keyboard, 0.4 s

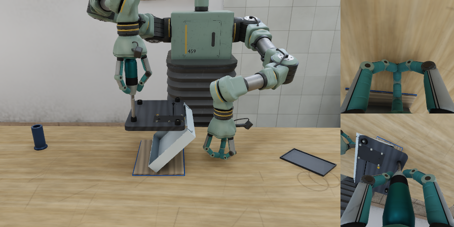R -112 238 814, 2 100 1, -99 2 15, 23, tips 0 -17 146, 21 10 146, -14 10 146. L 163 500 852, -1 100 0, 61 1 -79, 0, tips 0 8 131, 7 -4 132, -6 -4 131. Base. Camera 515, 0 37 93, 100 1 0

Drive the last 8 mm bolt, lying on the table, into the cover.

R> a1 f5 x15
